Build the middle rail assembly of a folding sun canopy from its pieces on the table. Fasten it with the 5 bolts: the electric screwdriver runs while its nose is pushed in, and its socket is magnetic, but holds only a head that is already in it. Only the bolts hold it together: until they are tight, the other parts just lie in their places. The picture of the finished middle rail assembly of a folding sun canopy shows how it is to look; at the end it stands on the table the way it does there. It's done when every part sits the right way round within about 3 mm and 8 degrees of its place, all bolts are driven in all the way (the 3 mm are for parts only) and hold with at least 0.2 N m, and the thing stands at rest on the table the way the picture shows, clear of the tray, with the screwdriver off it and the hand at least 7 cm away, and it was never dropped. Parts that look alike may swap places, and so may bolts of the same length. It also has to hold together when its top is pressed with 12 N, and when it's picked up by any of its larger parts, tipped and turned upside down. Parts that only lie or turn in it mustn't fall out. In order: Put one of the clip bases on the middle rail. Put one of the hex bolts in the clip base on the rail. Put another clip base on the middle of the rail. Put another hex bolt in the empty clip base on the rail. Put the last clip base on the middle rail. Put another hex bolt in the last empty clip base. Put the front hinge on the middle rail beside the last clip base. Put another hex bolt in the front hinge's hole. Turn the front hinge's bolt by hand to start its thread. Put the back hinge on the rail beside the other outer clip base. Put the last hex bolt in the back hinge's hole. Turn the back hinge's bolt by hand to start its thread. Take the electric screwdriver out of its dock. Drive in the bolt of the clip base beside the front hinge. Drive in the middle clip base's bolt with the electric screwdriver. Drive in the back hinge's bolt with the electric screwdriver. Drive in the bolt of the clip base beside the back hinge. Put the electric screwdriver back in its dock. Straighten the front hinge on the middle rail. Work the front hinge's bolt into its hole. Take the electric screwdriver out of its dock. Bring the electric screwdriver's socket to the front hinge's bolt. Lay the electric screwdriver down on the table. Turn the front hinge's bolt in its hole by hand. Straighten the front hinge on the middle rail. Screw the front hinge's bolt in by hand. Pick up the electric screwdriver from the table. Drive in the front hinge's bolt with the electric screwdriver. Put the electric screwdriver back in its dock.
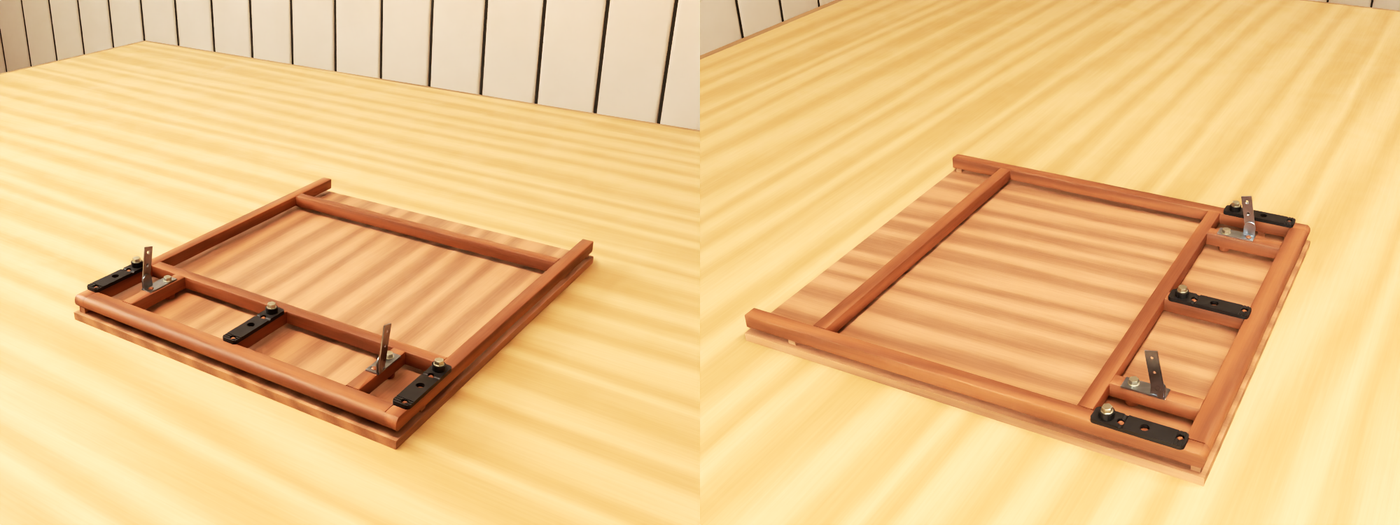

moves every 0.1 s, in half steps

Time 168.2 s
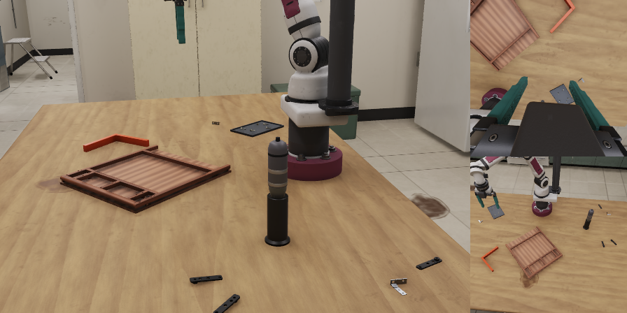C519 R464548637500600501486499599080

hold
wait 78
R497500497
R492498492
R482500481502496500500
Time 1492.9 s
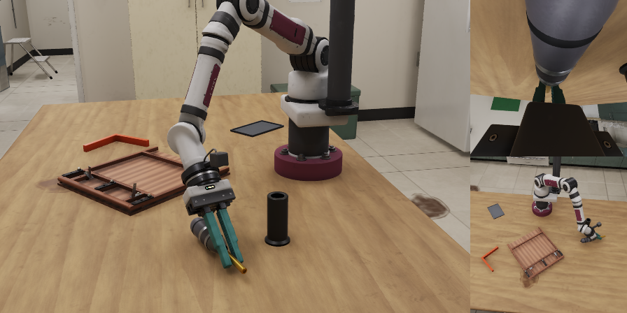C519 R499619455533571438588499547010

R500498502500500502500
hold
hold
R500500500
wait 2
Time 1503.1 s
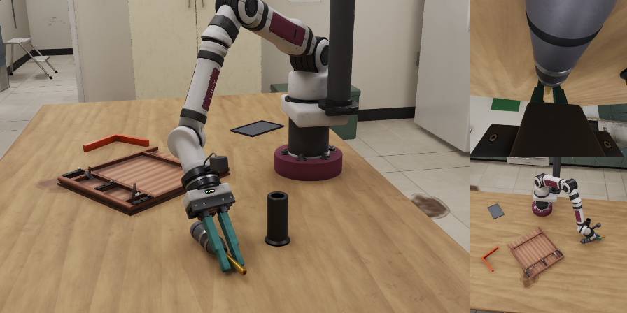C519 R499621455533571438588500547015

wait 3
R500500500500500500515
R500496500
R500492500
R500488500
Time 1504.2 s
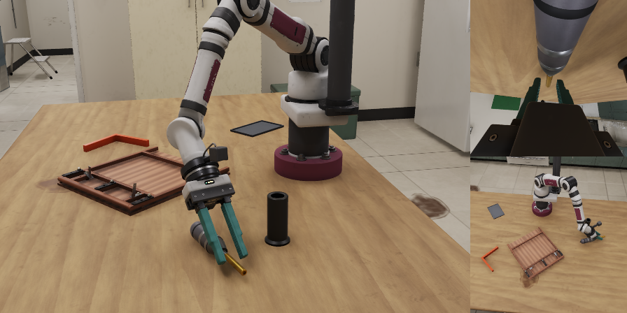C519 R499617455533571437588500547030

R502490500
R500494500
hold
hold
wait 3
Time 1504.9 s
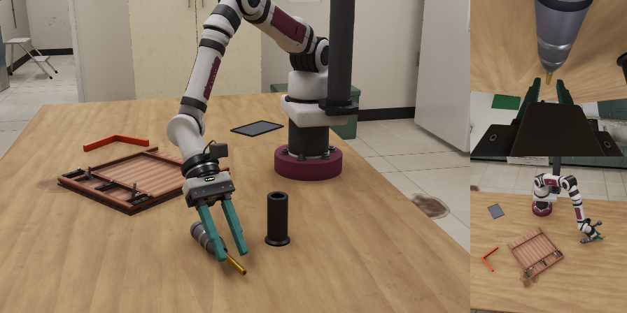C519 R499616455533571437588500547030

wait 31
R500496500
R500490500
R497482503500498502500
R494474507497496505500
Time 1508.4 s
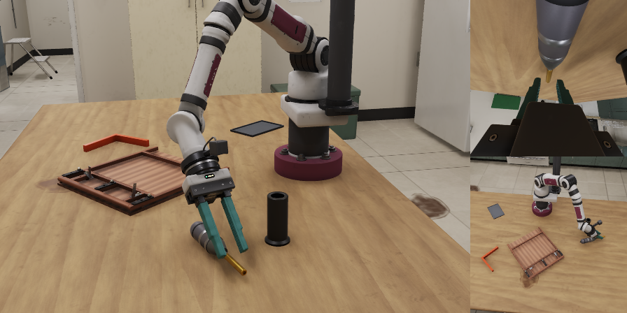C519 R499614456533571438588500547030

R485470519495488513500
R474470535491478521497
R458470550487468532509
R447476564482458543500
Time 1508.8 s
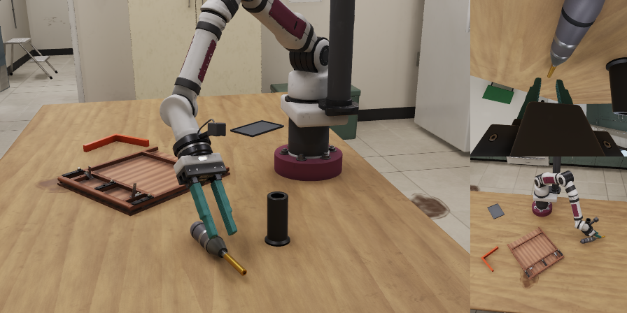C519 R493607462532571437580516558027

R438482574482450551497
R432486581482448553500
R431490585484446554500
R431494587486446554497
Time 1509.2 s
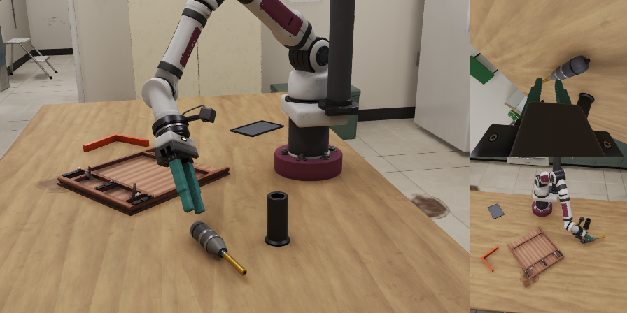C519 R480604479527574438542549576024

R429494586488446555500
R429492586490444555497
R431492587492444554500
R431492587494444552497
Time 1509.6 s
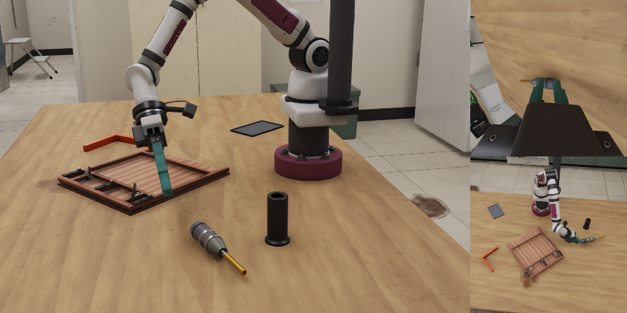C519 R466602496522578441489562578018

R429496584496444552500
R428498584499444551500
R428500584501444549500
R429504588503444550500
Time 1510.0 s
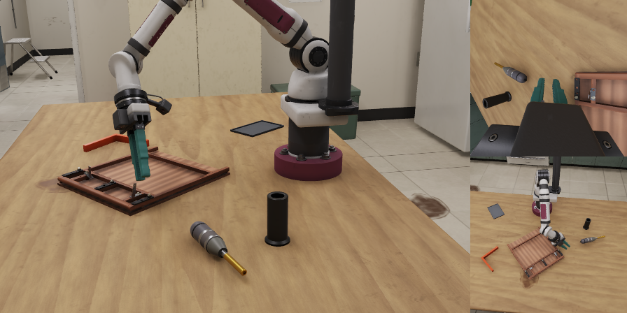C519 R452601514516583447440551562015

R428506590506442546500
R428508592506442545500
R428510590509442543500
R429512588511442541500
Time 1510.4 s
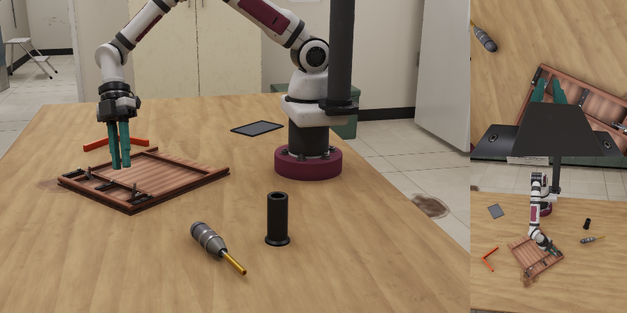C519 R437602533510589455408525530015

R427512588514442538500
R429512588514442536500
R431512589515442534500
R428512592518442531500
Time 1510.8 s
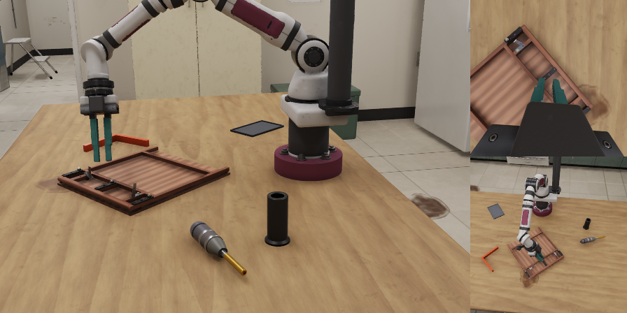C519 R423605551504594465400500490015

R432518583519448527500
R441526569515454522500
R456532547512466517500
R471534528509478512500
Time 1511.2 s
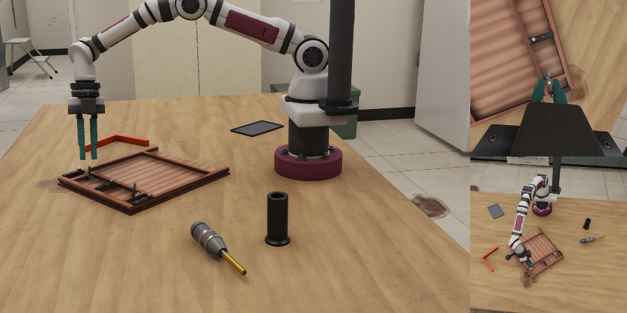C519 R411609565499597476410489458015

R482528514506488508500
R493522505
R496514499
hold
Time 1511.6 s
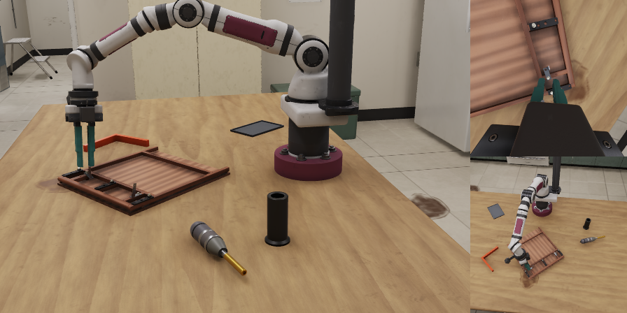C519 R409614567498598478413487453015

hold
hold
hold
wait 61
R500500500500502500497
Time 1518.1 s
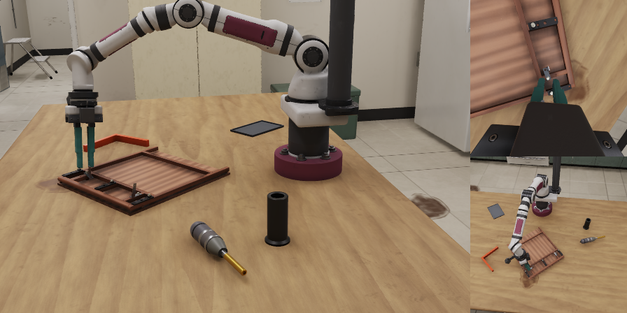C519 R409614566497598478413487453015

R502500500498512498509
R502502500499522494500
R502504498500536492497
R503506497498546489500
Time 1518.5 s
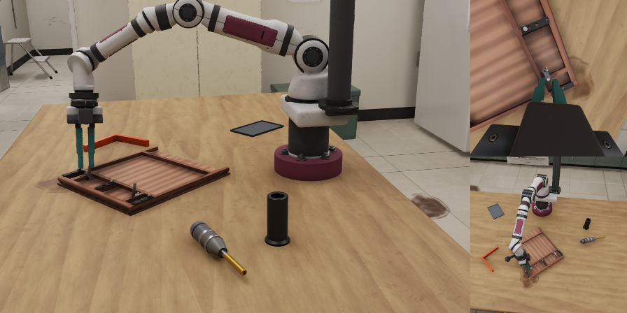C519 R409615566497598478405491471011

R502506498499550487500
R502506500498544489500
R500506498499528494500
R500504498501514496500
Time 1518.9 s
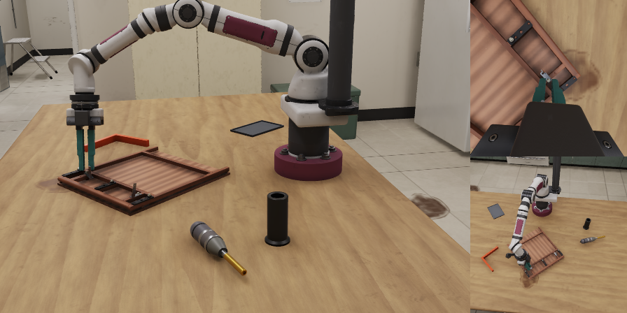C519 R410616566498598478400497497011

R500504498500506498500
R500502500500502500504
hold
hold
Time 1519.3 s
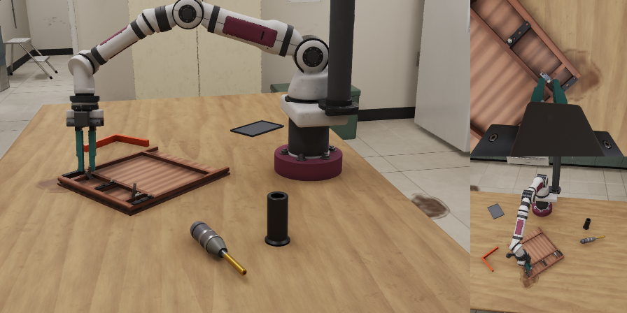C519 R410616566498598478400497499015

R500500500500500500497
hold
hold
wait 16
R500500500500500500497
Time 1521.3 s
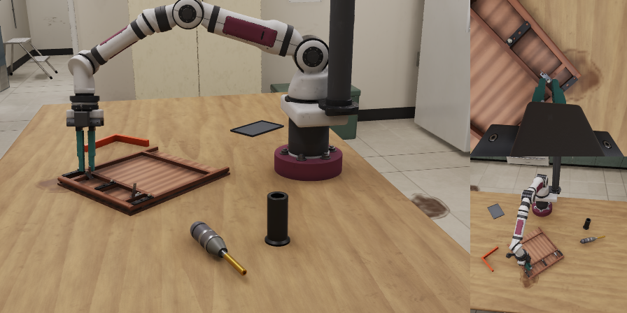C519 R410616566498598478400497499012

R500500500500500500509
hold
R500500500500500500497
R500500500500500500497
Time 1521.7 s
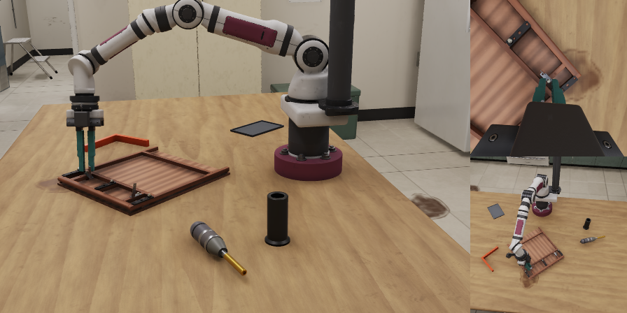C519 R410616566498598478400497499010

hold
R500500500500500500497
hold
hold
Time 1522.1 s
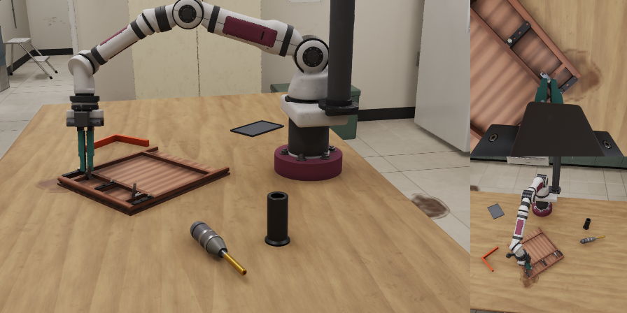C519 R410616566498598478400497499005

R500500500500500500509
hold
hold
hold
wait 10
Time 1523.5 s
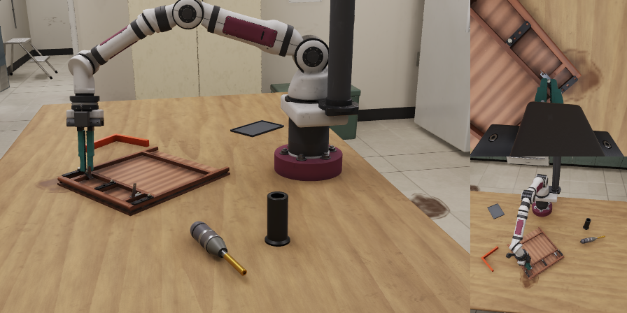C519 R410616566498598478400497499005

R500502500
R500504500
hold
R500504500
hold
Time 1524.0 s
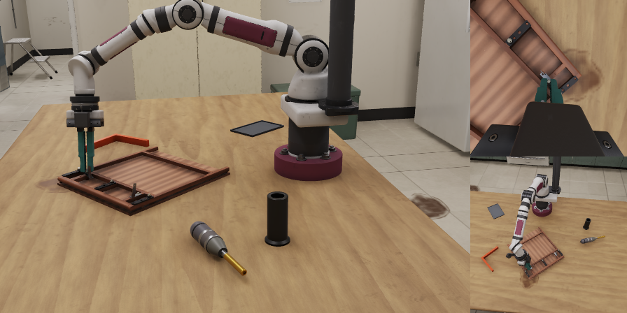C519 R410617566498598478400497499005

R500504500
R500506498
hold
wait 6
R500506498500500500490
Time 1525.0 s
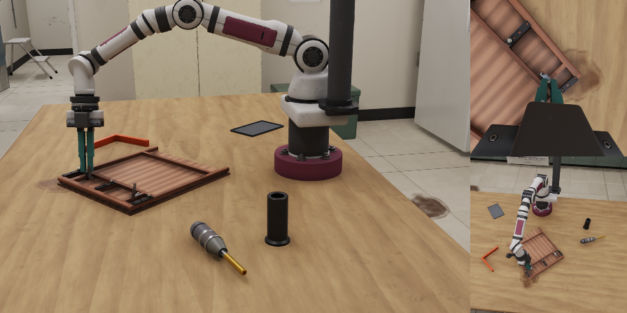C519 R410617566498598478400497499005

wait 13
R500510498
R501512496
R501516496
R499518496
R499520496
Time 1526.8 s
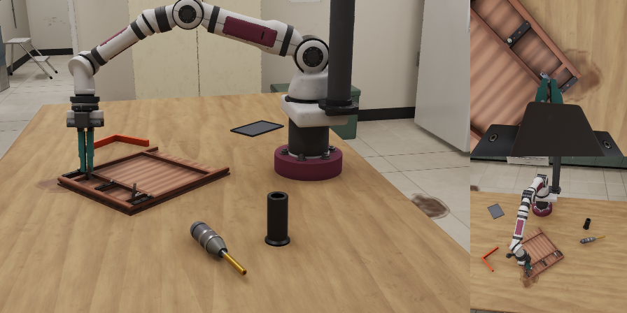C519 R410617566498598478400497499005

R499522494
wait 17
R499522494500500500500
R499522494500498500500
hold
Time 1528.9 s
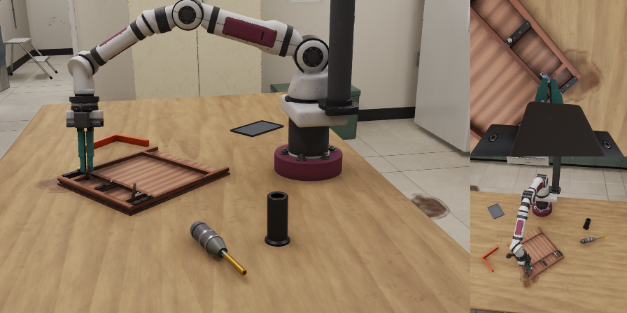C519 R410617566498598478400498498005

R499522494500498502500
R499522494500498502500
R499522494500496500500
hold
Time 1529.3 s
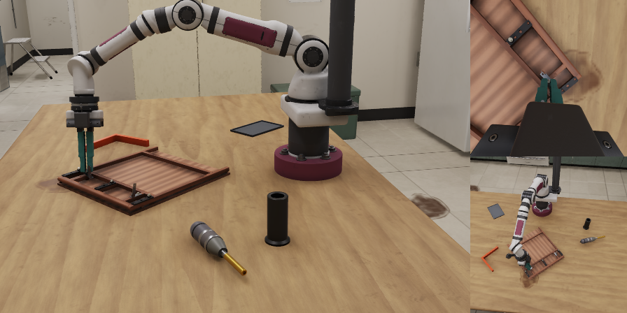C519 R410617566498598478400498496005

R501522496500498502500
R501522496500498502500
hold
R501522496500496500500
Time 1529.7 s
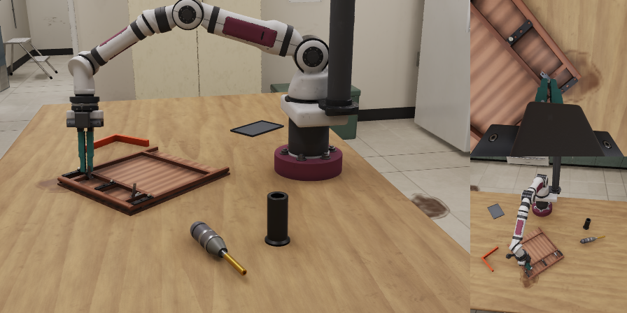C519 R410617566498597478400497495005

hold
hold
R501522496502496500500
hold
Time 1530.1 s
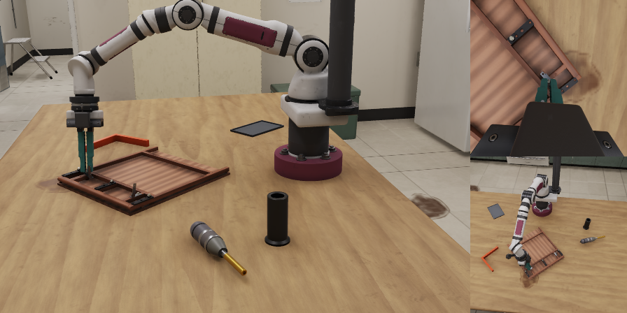C519 R410617566498598478400496493005

hold
R501522496500498500500
R501522496500496500500
hold
R501522496500496502500
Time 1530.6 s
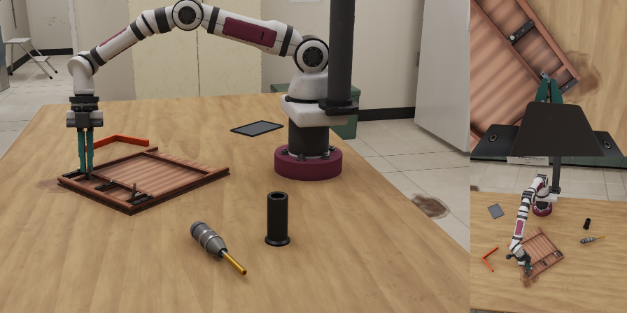C519 R410617566498597478400496492005

hold
hold
hold
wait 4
R501522496502498500500
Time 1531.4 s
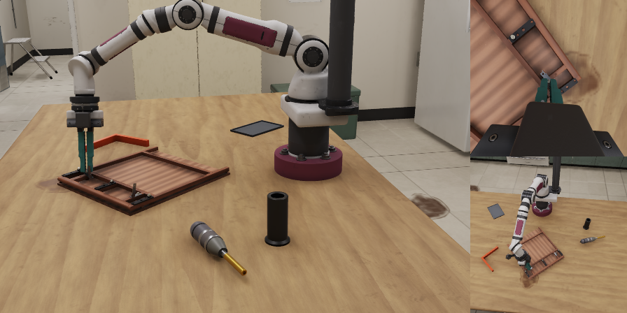C519 R410617566498597478401495490005

hold
R501522494500496500500
R501522494500496500500
hold
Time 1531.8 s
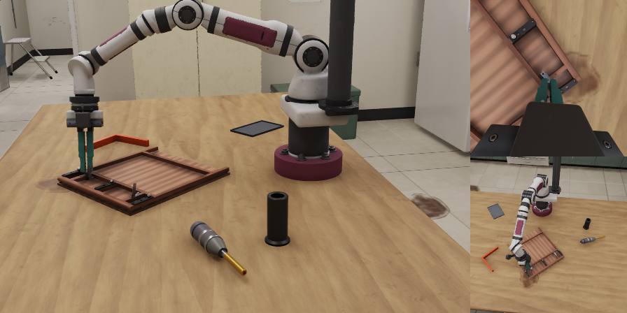C519 R410617566498597478401495489005

R501522494500496500500
hold
R501522494500496500500
R501522494500496502500
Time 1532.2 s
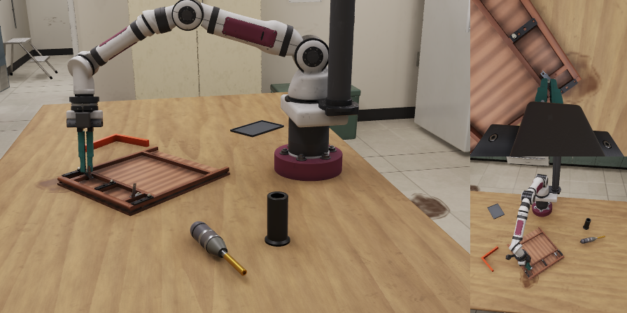C519 R410617566498597478401495487005

hold
R501522494500496500500
hold
R501522494500496500500
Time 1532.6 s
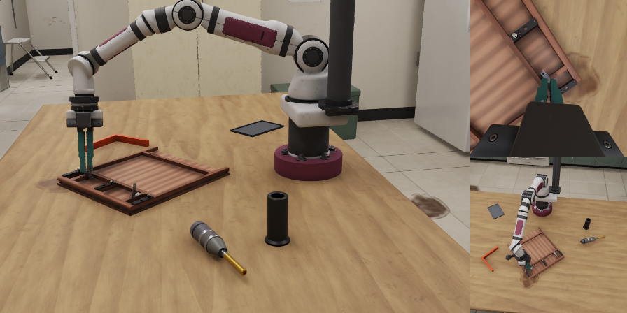C519 R410617566498597478401495486005

hold
R501522494502496500500
R501522494502494502500
hold
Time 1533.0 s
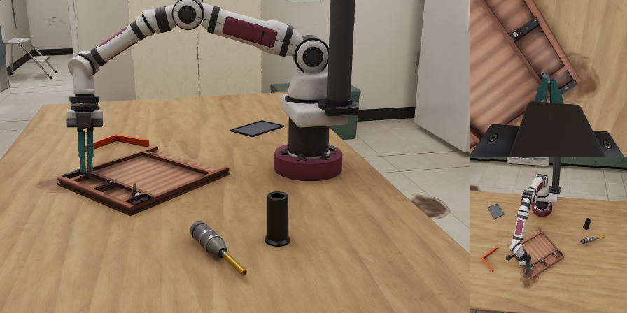C519 R410617566497598478402494484005

R501522494500496500500
hold
R501522494500496500500
hold
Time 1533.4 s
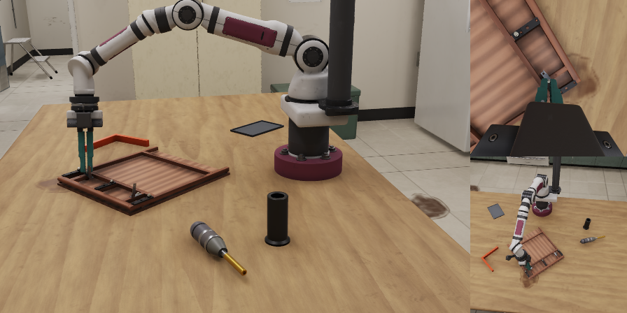C519 R410617566498598478402494482005

hold
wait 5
R501522494500496500500
hold
R501522494500496500500
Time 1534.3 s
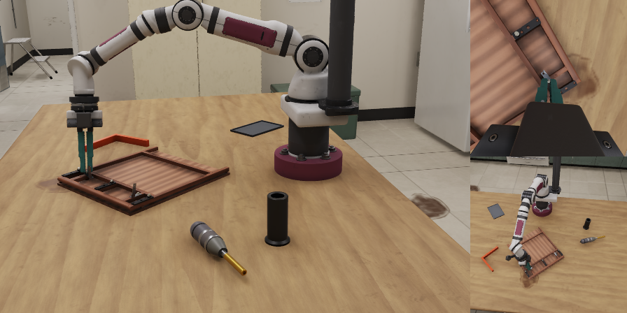C519 R410617566498598478402494481005

R501522494500496502500
hold
R501522494500496500500
R501522494500494500500
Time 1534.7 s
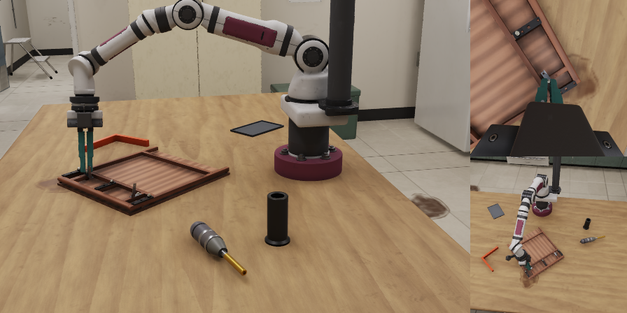C519 R409617566498597478402493480005

hold
hold
R501522496500496500500
hold
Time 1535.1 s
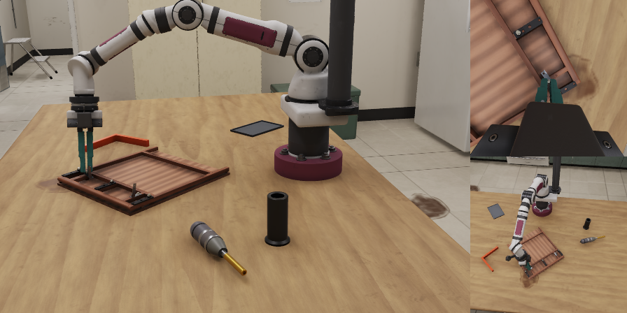C519 R409617566498597478403493478005

R501522496502496502500
R501522496502494502500
hold
hold
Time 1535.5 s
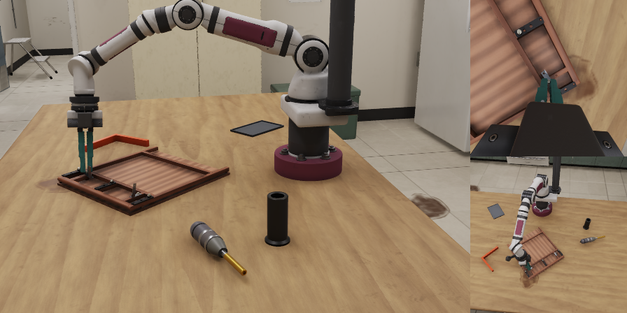C519 R409617566498597478403492476005

R501522496500496500500
hold
R501522496502496500500
hold
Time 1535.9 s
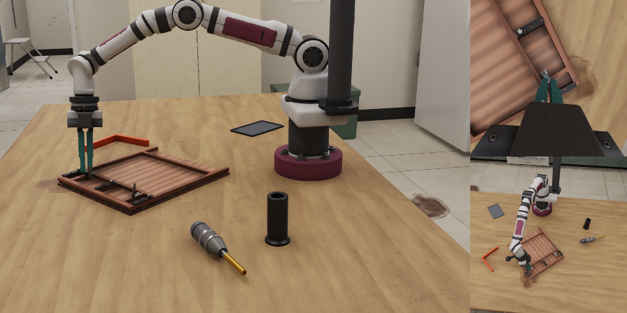C519 R409617566498597478403492475005

hold
R501522496500498500500
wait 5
R501522496500496500500
hold
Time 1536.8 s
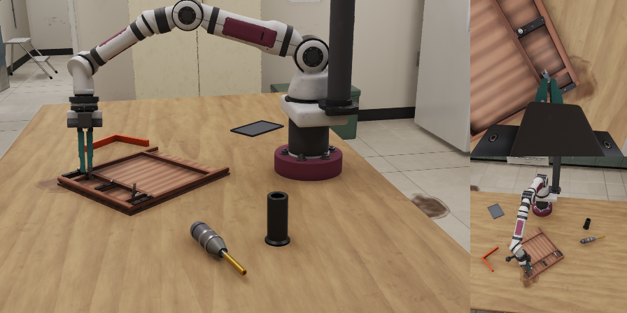C519 R409617566498597478404492474005

R501522496502496502500
R501522496502496502500
R501522496500494500500
hold
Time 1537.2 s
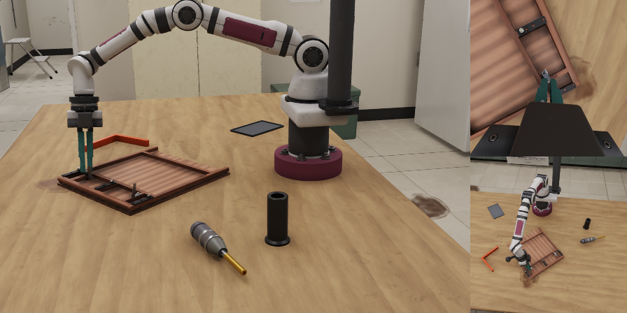C519 R409617566498597478404492472005

R501522496502496500500
R501522496502496502500
hold
R501522496500496500500
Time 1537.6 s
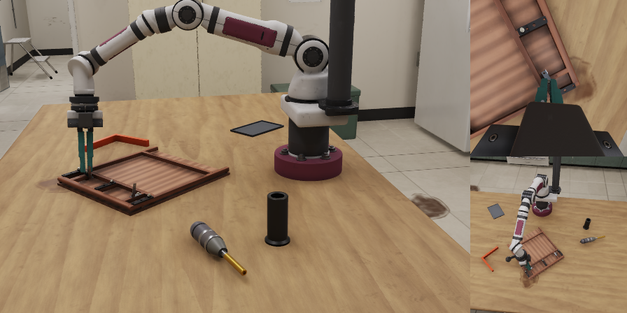C519 R409617566498597478405491471005

R501522496500496500500
hold
R501522496502496502500
R501522496502494502500
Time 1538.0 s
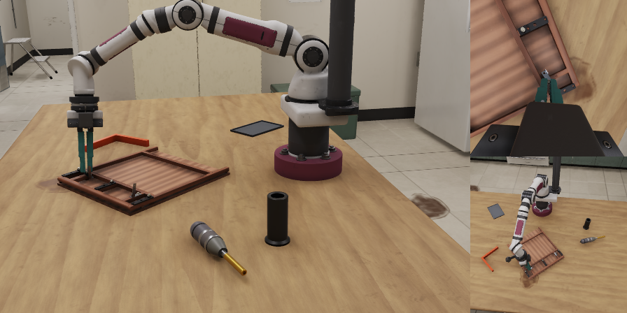C519 R409617566497597478405490469005

hold
R501522496500496500500
R501522494500496500500
hold
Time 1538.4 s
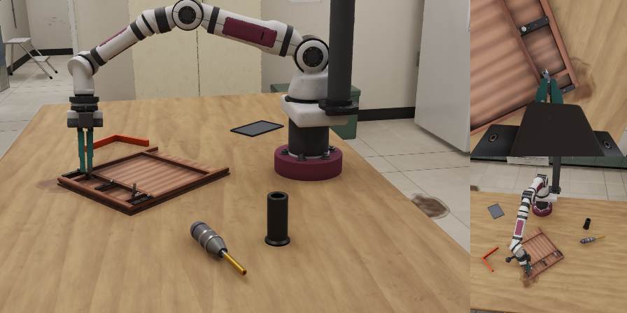C519 R409617566498597478406490467005

R501522494500496500500
R501522494500496500500
hold
hold
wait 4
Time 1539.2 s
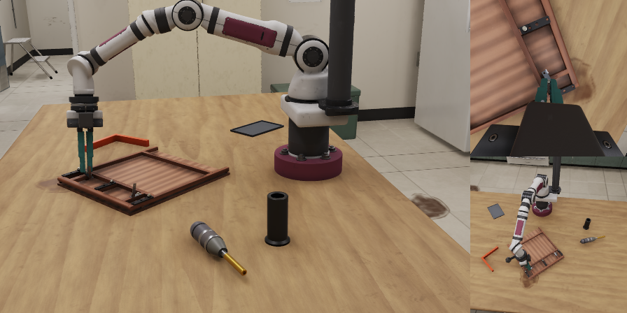C519 R409617566498597478406490466005

R501522496500496500500
hold
R501522496500496502500
R501522496502496502500
